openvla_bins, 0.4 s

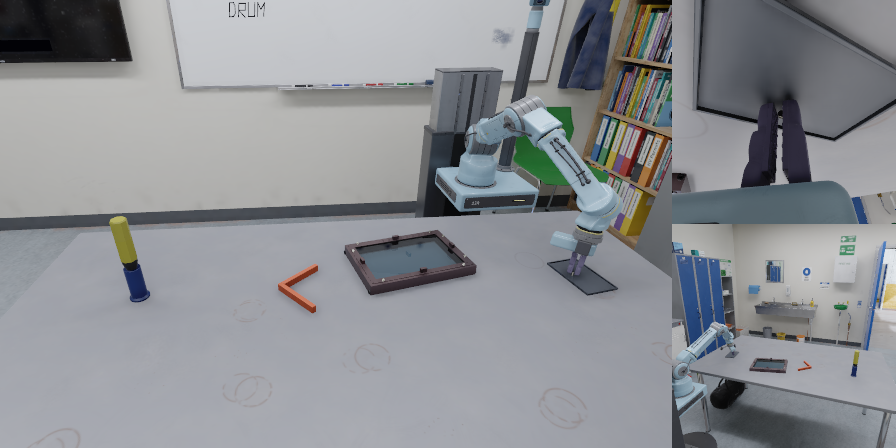R 653 124 1099, -10 93 35, 81 29 -52, 6. Base. Camera 1414, 0 -88 -48

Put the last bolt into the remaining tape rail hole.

87 106 115 126 65 122 0 128 128 128
